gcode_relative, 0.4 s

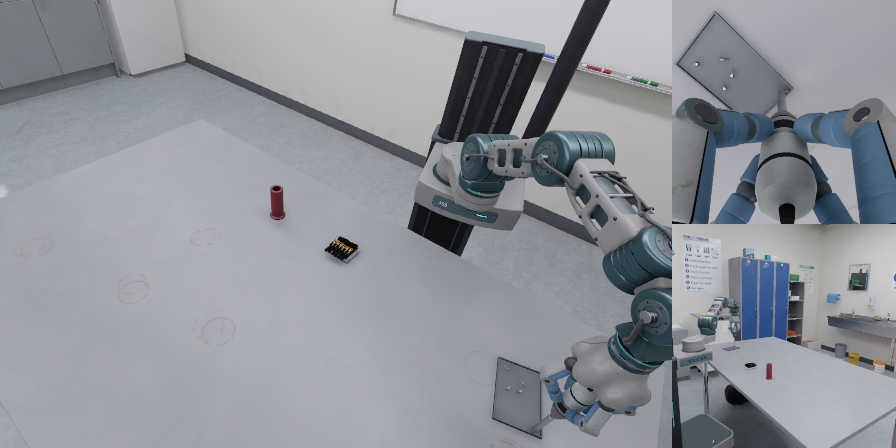R 663 296 158, -1 0 -100, 100 1 -1, 29, tips 0 -24 155, 24 0 155, 0 24 155, -24 0 155. Base. Camera 1090 -16 785, -70 -24 -67, -39 92 7

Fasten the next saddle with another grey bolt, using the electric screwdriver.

G91 G1 X-2.4 Y-7.0 Z8.1 A1.7 B-0.6 C0.0 S14.5
